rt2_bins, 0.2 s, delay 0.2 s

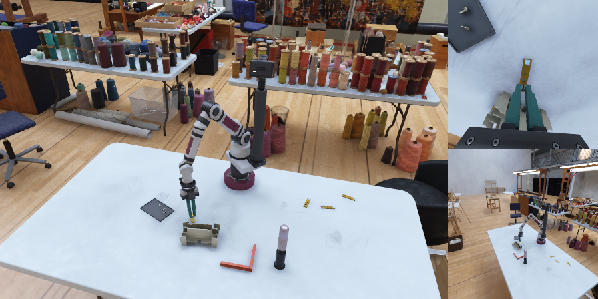R 354 157 44, 3 22 -97, -100 10 -1, 8. Camera 774 1251 1174, -40 -73 -55, -88 48 0

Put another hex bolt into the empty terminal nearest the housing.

0 127 122 124 127 130 127 254
